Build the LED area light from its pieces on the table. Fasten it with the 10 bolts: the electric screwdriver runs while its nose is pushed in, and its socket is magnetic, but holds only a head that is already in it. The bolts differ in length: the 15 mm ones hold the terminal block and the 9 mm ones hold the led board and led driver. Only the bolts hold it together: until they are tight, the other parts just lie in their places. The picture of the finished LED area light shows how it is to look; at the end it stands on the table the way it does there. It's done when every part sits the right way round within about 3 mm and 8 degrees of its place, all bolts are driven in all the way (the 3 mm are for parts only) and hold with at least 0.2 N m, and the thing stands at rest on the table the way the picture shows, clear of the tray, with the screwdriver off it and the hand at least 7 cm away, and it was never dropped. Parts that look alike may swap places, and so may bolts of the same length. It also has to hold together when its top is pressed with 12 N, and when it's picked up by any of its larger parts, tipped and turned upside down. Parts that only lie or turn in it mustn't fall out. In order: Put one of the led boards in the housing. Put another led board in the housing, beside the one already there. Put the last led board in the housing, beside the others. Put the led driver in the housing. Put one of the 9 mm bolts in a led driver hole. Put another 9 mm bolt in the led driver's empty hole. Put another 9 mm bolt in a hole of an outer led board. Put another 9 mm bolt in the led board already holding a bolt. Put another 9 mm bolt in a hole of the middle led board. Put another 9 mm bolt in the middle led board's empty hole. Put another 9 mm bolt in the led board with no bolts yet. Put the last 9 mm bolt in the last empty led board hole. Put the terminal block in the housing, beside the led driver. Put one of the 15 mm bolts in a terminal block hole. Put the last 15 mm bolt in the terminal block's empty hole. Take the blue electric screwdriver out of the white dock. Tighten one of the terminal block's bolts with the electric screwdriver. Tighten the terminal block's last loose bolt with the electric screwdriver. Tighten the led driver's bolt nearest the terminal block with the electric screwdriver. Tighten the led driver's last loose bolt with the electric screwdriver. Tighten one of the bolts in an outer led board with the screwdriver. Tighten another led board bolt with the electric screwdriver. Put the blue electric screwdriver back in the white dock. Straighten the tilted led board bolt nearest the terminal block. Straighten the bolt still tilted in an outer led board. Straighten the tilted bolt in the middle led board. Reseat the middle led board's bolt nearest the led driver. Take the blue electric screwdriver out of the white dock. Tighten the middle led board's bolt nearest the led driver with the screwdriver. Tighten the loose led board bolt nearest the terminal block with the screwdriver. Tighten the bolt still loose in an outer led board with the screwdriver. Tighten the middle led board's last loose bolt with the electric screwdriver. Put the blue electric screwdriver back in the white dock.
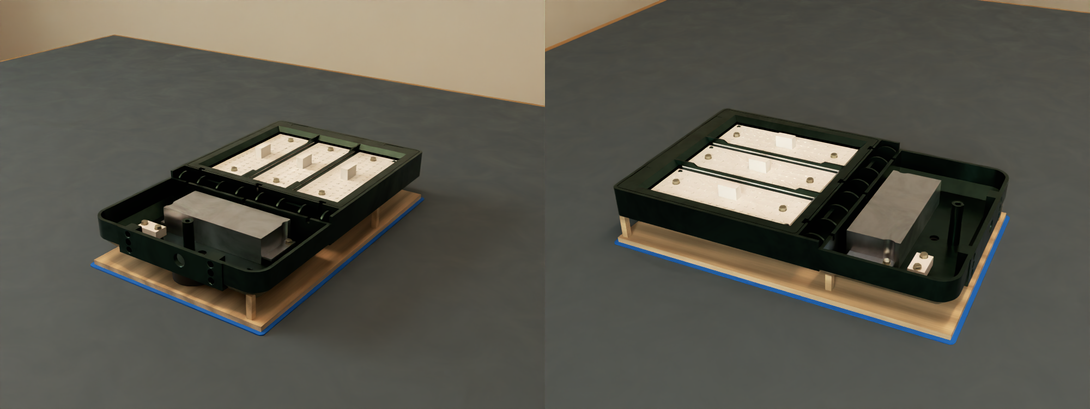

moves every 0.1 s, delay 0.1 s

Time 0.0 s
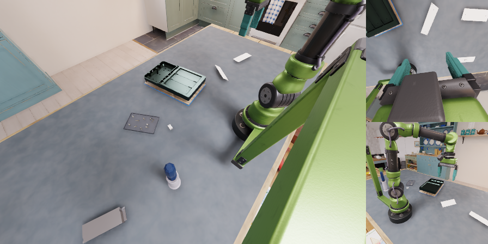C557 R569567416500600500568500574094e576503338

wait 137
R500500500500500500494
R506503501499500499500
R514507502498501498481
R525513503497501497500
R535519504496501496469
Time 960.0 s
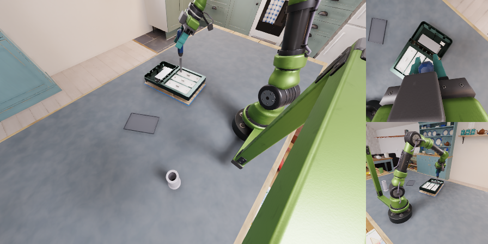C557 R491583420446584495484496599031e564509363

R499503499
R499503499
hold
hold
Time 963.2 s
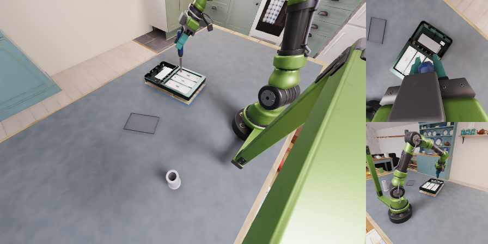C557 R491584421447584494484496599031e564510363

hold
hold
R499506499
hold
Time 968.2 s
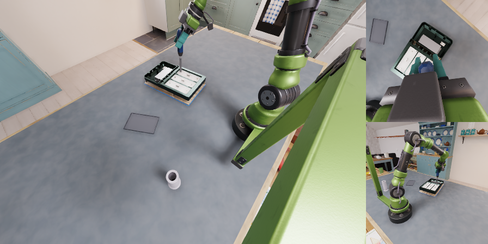C557 R491582420446584494484497599031e564509363

R499503500
hold
R498503500
R498503500499500501500
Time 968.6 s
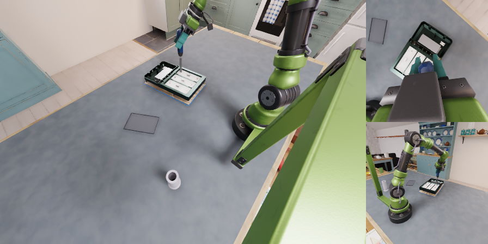C557 R491583420447584494484496599031e564509363

R499503499
hold
hold
hold
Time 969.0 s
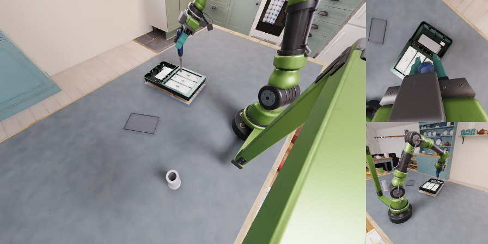C557 R491583420446584494484496599031e564510363

R500503499
R500503500
R499503501
hold
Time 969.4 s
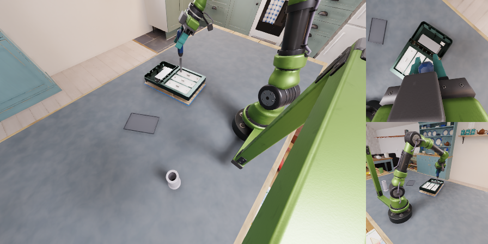C557 R491583420446584494484496599031e564510363

hold
R498503500
R498504499
hold
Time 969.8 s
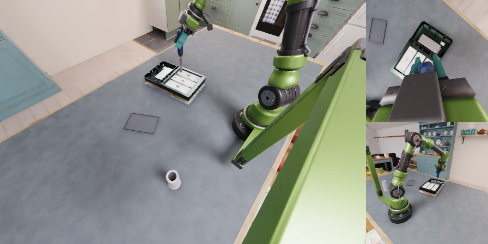C557 R491583421447584494484497599031e563510364

R500503498
hold
R500503499
hold
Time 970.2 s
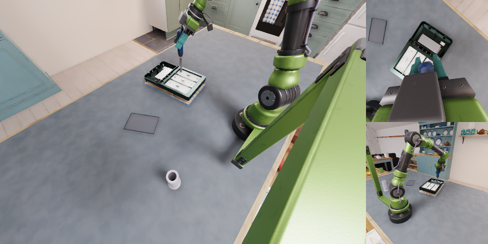C557 R491583420446584494484496599031e564510363

R500503500
hold
R499504500
hold
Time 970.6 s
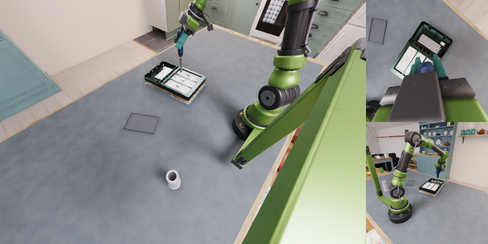C557 R491583421446584494484496599031e564510363

R499503499
R500503498
hold
hold
